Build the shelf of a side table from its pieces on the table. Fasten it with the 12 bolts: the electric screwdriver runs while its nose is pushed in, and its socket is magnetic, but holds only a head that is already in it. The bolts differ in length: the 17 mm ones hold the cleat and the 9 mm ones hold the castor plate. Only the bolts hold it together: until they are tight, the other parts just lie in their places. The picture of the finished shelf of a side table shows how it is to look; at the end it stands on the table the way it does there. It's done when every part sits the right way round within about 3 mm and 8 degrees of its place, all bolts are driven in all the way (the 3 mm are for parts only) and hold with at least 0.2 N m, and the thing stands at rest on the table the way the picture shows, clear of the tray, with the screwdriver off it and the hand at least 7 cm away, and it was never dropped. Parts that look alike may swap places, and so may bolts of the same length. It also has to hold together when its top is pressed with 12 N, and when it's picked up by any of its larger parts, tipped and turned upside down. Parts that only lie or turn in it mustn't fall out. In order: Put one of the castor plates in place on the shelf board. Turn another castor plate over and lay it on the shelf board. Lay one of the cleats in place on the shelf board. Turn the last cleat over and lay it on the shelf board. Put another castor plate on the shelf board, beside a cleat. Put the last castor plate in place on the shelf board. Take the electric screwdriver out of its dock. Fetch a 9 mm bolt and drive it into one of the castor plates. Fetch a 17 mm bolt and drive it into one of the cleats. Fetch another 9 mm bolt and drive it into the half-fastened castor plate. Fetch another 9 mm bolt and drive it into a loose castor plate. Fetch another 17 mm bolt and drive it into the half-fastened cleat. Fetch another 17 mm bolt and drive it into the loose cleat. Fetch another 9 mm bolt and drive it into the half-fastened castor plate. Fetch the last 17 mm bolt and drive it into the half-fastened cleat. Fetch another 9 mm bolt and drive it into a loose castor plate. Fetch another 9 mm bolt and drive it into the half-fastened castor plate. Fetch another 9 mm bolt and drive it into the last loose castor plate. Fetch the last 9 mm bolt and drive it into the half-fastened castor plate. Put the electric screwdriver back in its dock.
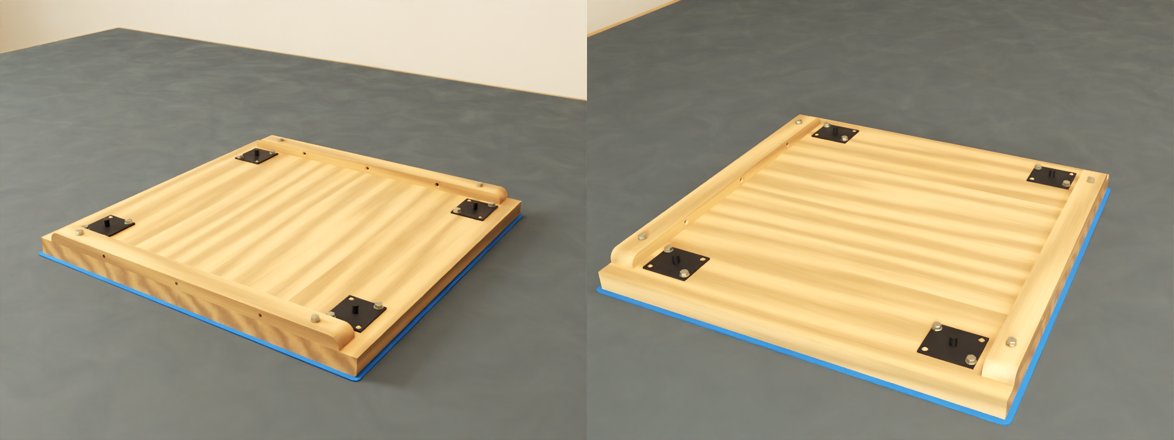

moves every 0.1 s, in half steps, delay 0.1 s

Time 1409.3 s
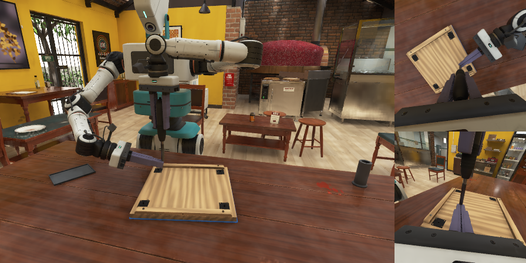C518 R467586435594532513514500401001e366547487 L463555435497600501409497540030e539493442

L500482500
hold
L498492500
hold
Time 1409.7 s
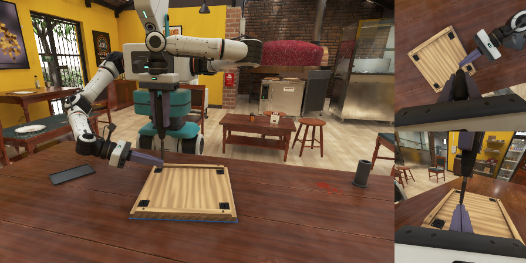C518 R467585435594532513514500401001e366547487 L463553435497600501409496540030e539493443

L500498500500484500500
L500500500500452500500
L498502500500446500500
L498504502500472500500
